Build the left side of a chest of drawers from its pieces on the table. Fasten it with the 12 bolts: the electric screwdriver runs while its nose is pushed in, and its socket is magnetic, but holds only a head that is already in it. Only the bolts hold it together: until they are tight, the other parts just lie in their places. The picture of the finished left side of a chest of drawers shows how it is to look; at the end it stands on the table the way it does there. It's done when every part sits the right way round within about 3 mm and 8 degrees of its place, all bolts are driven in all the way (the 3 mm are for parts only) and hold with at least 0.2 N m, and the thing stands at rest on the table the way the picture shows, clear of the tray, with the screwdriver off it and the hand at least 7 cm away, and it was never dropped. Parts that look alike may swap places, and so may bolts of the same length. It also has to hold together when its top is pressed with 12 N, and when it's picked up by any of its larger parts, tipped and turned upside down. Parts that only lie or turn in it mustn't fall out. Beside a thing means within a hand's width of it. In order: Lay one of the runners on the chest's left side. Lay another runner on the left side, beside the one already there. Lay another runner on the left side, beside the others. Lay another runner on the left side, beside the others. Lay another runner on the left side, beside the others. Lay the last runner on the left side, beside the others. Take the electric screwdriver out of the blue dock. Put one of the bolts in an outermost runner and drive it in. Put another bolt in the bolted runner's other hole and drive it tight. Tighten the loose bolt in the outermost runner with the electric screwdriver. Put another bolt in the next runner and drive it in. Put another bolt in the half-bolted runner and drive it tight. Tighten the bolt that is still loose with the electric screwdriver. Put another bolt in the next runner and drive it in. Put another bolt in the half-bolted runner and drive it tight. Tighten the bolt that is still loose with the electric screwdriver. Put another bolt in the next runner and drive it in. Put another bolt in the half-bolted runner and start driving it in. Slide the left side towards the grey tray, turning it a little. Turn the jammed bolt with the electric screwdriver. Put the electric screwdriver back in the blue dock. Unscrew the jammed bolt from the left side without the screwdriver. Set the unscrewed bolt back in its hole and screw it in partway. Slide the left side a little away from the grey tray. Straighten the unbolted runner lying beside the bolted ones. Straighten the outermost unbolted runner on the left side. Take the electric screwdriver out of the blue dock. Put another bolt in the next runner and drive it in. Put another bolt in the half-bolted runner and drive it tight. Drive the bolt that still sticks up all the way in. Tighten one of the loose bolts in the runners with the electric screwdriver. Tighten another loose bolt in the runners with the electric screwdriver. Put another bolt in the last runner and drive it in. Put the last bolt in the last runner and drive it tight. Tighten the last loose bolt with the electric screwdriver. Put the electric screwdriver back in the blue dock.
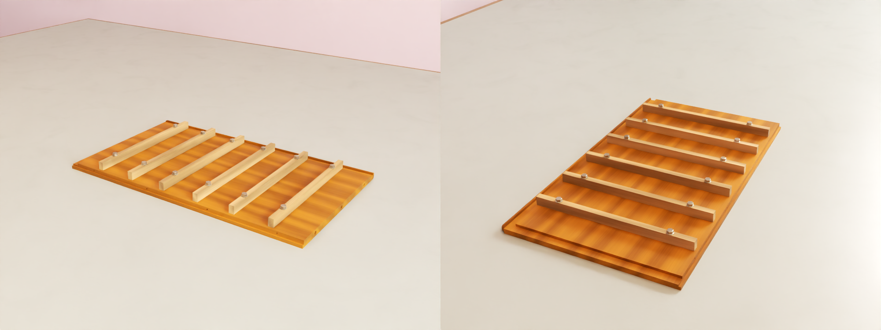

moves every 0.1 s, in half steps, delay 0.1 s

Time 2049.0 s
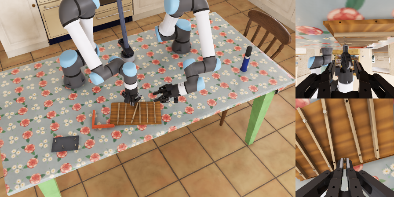C547 R470839555500600500402500521006 L505825556407537500499499400048

R501502498500420500500
R501502498500460500500
hold
hold
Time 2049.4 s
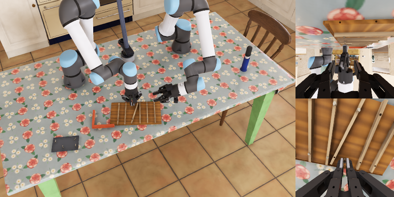C547 R470839555500600500403500475006 L505825556407537500499499400048

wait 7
R501500498
hold
hold
R501500498498500499514
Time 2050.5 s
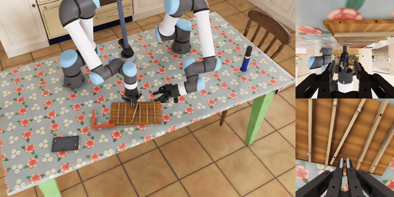C547 R470839555500600500403500475006 L505825556407537500499499400048

R501500498498500499506
hold
hold
hold
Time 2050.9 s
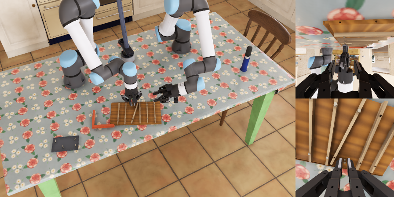C547 R470839555500600500403500474012 L505825556407537500499499400048

hold
R500500500500508500500
R500500500500546500500
R500500500500586500500
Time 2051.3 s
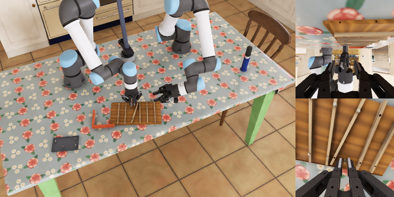C547 R470839555501600500403500477012 L505825556407537500499499400048

R500500500500604500500
R500500500500608500500
R500500500500608500500
R500500500500606500500
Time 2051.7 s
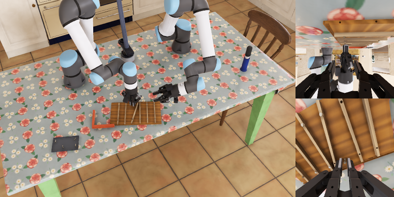C547 R470839555501600500412501548012 L505825556407537500499499400048

R500500500500606500500
R500500500500606500500
R500500500500608500500
R500500500500608500500
